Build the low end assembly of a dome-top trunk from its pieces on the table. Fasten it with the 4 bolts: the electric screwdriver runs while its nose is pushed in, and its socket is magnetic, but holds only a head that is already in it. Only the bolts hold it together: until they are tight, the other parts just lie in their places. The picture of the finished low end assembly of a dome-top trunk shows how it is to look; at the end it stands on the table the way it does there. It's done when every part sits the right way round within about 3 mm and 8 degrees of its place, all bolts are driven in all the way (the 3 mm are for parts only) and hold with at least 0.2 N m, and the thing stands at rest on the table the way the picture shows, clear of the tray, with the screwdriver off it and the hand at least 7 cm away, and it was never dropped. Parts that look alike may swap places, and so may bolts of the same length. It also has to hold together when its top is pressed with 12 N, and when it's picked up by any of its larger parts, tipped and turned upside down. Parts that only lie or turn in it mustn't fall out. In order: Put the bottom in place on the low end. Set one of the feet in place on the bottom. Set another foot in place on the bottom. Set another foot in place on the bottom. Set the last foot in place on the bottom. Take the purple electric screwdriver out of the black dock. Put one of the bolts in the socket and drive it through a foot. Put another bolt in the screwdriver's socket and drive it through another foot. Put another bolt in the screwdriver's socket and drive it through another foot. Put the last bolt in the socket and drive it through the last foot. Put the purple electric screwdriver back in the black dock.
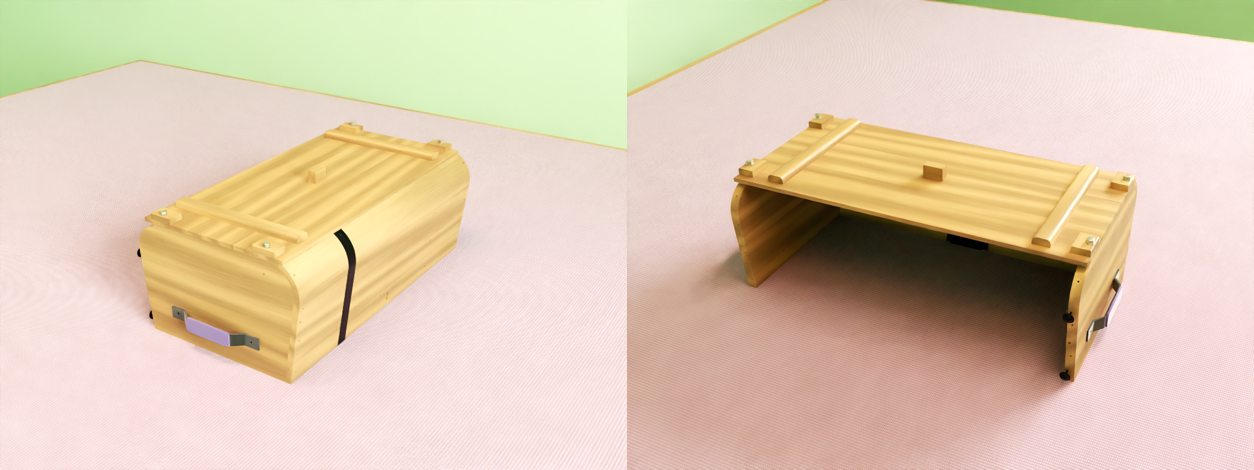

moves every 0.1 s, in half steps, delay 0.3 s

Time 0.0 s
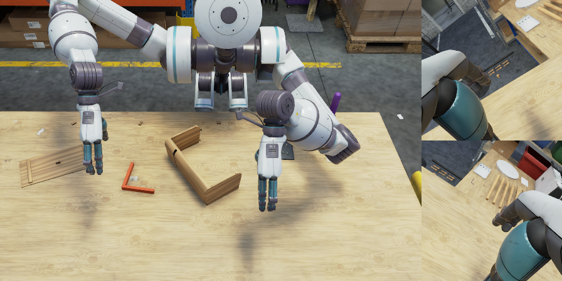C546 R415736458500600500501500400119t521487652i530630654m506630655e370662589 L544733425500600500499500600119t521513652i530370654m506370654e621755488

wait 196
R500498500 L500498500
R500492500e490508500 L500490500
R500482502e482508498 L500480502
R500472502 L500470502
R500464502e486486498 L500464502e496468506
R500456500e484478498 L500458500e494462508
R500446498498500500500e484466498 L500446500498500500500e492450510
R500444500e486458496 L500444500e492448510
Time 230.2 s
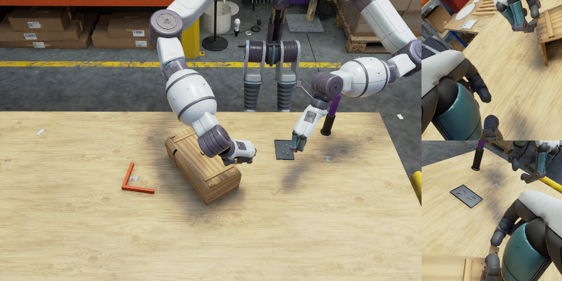C546 R530776481491598519594502535006t524538634i527575636m509555586e466682550 L588768497500600500549500587012t524465633i526419635m509446593e703721574

R498534500500492502500
R500530500500496500500
R500518498
hold
hold
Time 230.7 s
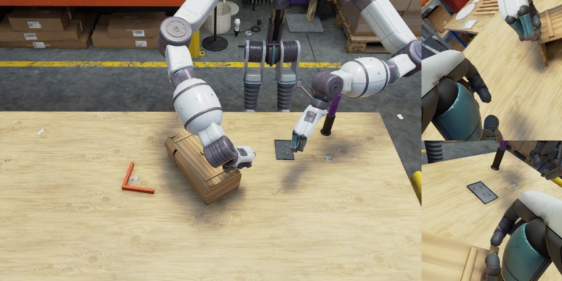C546 R529784481488598518589503545006t524538634i527575636m509555587e473686548 L588768497500600500549500587012t524465633i526419635m509446593e703722574

hold
hold
R500502500
hold
hold
hold
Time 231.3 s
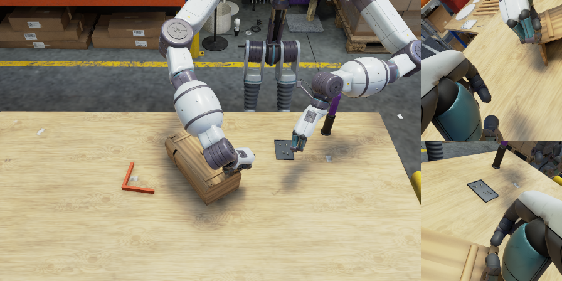C546 R529784481488598518589503545006t524538634i527575636m509555587e473687547 L588768497500600500549500587012t524465633i526419635m509446593e703721574

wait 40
R500502500502498502500
R500506500502496506500
R502510500504492508500
R502512500504492510500e532496485
R500512502504494508500
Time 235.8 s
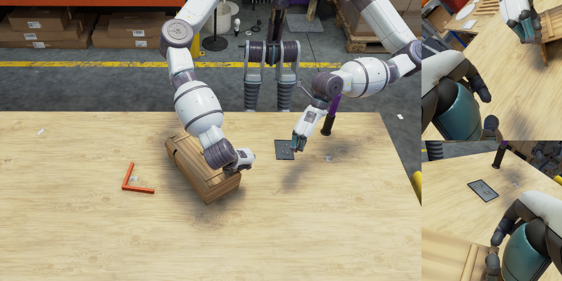C546 R529785481486597518588504546006t524538634i527575636m509555587e474687547 L588768497500600500549500587012t524465633i526419635m509446593e703721574

R500510502502496506500
R498514502
R498512500
R500506500
Rt500503499i500497499m500500499
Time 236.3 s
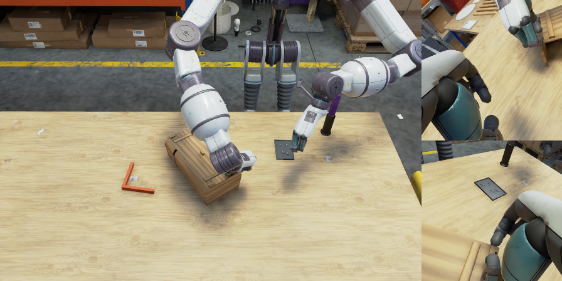C546 R529788481480596520586507551006t524538634i527575636m509555587e480688544 L588768497500600500549500587012t524465633i526419635m509446593e703721574

Ri500498499m500500498
Ri500498499
hold
hold
hold
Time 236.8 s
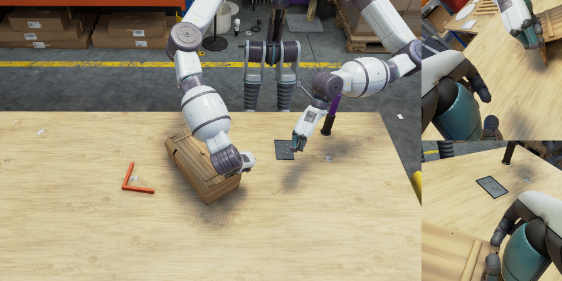C546 R529789482480596520586508551005t524539633i527574635m509555585e480689544 L588768497500600500549500587012t524465633i526419635m509446593e703721574

hold
Ri500500499m500500501
Ri500498499
Ri500498500
Rt501504499i501497500m500500499
Rm500500498
Ri500497499
Rt501503499i500498499
Rt500502499m500500501
Ri500501499m500500502
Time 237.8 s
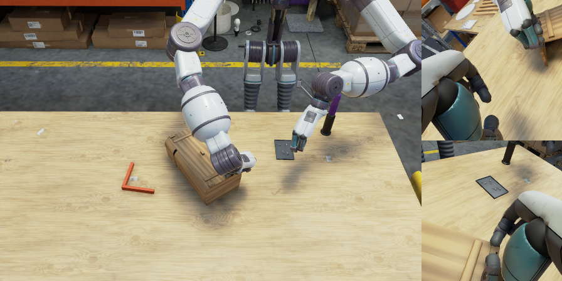C546 R529788481480596520586508551005t524539633i527574635m509555585e480688544 L588768497500600500549500587012t524465633i526419635m509446593e703721574

Ri500499500m500500503
Ri500498500
Rt500504499i500496499m499500500
Rm500500497
hold
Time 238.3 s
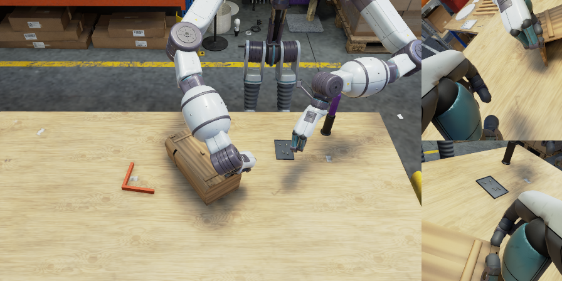C546 R529789482480596520586508551005t524539633i527574635m509555587e480688544 L588768497500600500549500587012t524465633i526419635m509446593e703721574

Ri500500499
Rt501503500
Rm500500501
Rt501503499
Ri500499500
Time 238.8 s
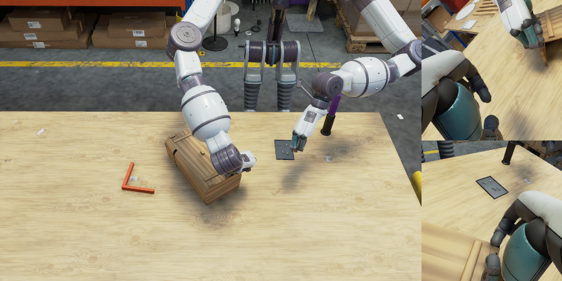C546 R529788482480596520586508551005t524539633i527574634m509555585e480688544 L588768498500600500549500587012t524465633i526419635m509446593e703721574

Rt500504499m500500499
Rt500504499i500497500m500500498
Rm500500497
hold
Rt501503499i500499500m499500500
Rm499500502
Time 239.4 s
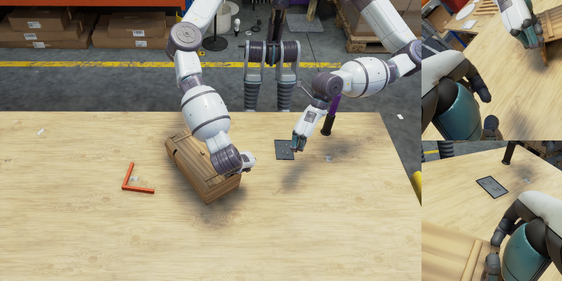C546 R529788482480596520586508551004t524539633i527573635m509555584e480688544 L588768497500600500549500587012t524465633i526419635m509446593e703721574

Rm500499503
Rt500502500i499503501m500499503
Rm500500503
Ri500500501m500500503
Ri500501500m500500503
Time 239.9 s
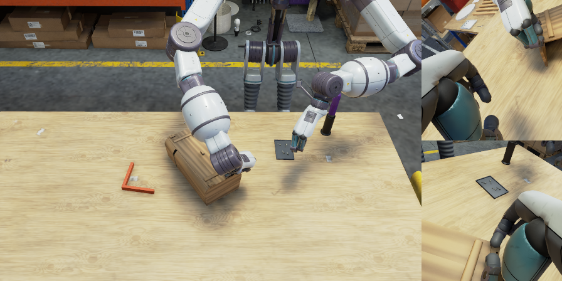C546 R529788481480596520586507551003t524539633i527572635m509554585e480688544 L588768497500600500549500587012t524465633i526419635m509446593e703721574

hold
Ri500498499m500500502
hold
Ri500497500
hold
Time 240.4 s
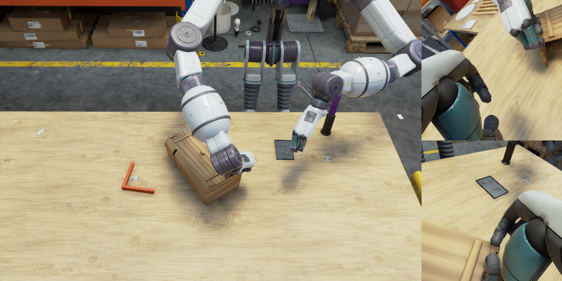C546 R529789481480596520586508551005t524539634i527575635m509554590e480688544 L588768497500600500549500587012t524465633i526419635m509446593e703721574

Rm500500499
hold
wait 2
Rm500500501
Ri500499499
Rt500500499i500502499
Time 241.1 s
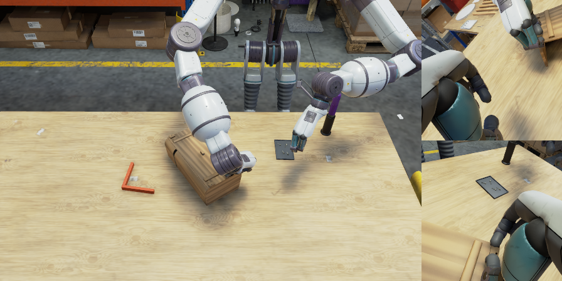C546 R529788482480596520586508551005t524539634i527573636m509554590e480688544 L588768497500600500549500587012t524465633i526419635m509446593e703721574

Rt500497500i499506500m499500501
Rt500494501i499509500m499500502
Rt501495500i499509501
Rt500497499i499507500m500500501
Rt500499499i499505500
Ri500501500
